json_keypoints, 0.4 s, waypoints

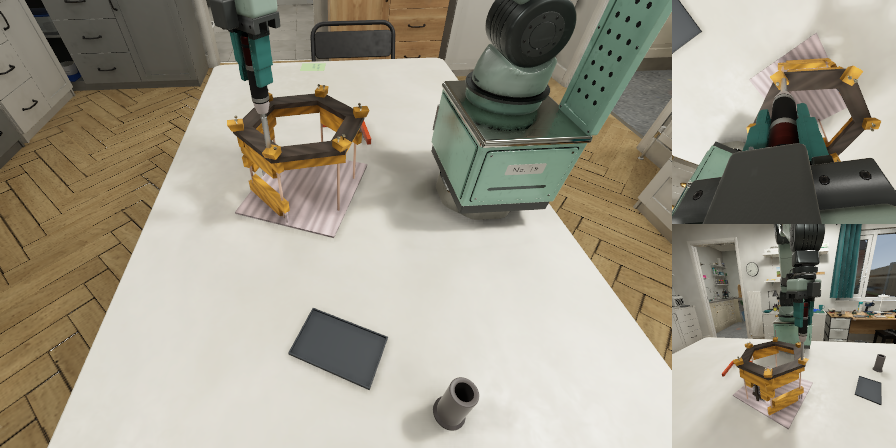R 489 67 348, 0 0 -100, 70 -71 0, 30. Camera 395 648 584, -4 -70 -72, -100 7 -1
{"arm": {"points": [488.9, 66.5, 467.8, 471.1, 84.5, 347.9, 506.1, 49.1, 347.7]}}

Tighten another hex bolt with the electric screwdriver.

{"arm": {"points": [488.4, 66.3, 463.4, 481.3, 73.9, 343.5, 495.3, 59.7, 343.4]}}
